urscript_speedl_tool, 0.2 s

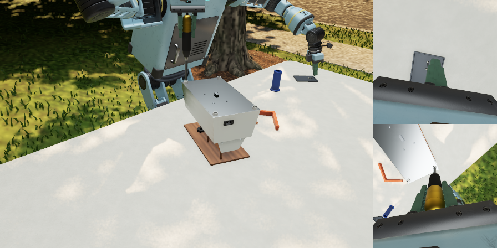R 5 250 1039, 0 100 1, -99 0 -12, 31. L 715 578 1559, 23 97 0, 1 -1 -100, 0. Base. Camera 620, 1 51 86, 100 -1 0

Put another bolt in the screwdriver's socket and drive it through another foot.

speedl(in_tool([0.001, -0.003, 0.009, 0.00, 0.00, 0.00]), a=5) # right
rq_move(255) # right
speedl(in_tool([0.000, 0.000, 0.000, 0.00, 0.00, 0.00]), a=5) # left
rq_move(255) # left
set_base([0.000, 0.000, 0.00])
